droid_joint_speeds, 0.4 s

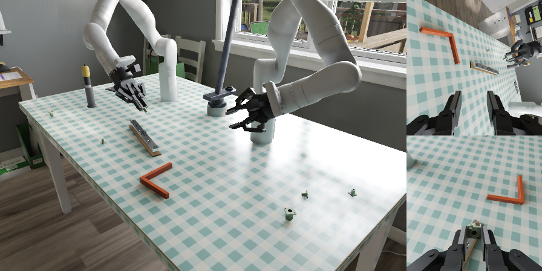R joints 12 40 -17 94 -47 49 113, 460 76 948, -17 69 -71, 96 27 3, 19. L joints -49 35 19 110 -48 93 93, 366 463 986, 36 -79 -49, -17 -57 80, 35. Camera 981 1032 1339, -59 -68 -44, -76 65 -1

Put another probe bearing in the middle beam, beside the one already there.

[0.56, -0.24, 0.48, 0.39, 0.36, -0.48, -0.90, 1.00, -0.07, -0.18, 0.06, -0.19, 0.38, -0.25, 0.43, 0.60]
